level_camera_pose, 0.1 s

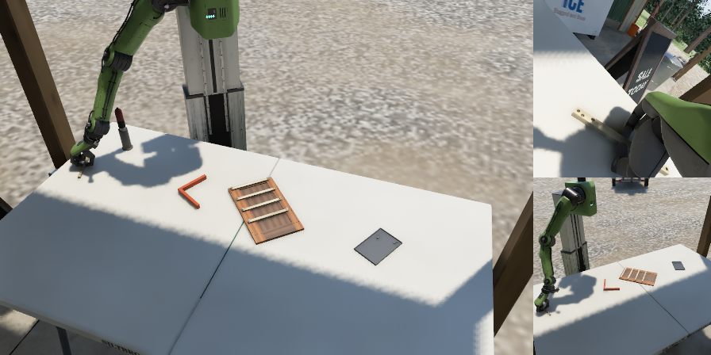R -787 1201 1487, 0 100 0, -100 0 -2, 1, tips 18 35 106, 19 57 107, 7 44 65, -10 42 58. Base. Camera 1197, -1 65 76, 100 1 0
R303800622500600500400500498001t500500500i500500500m500500500r500500500 B500500500

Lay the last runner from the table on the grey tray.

R303800622500600500400500498000t500504498i501497499m500500499
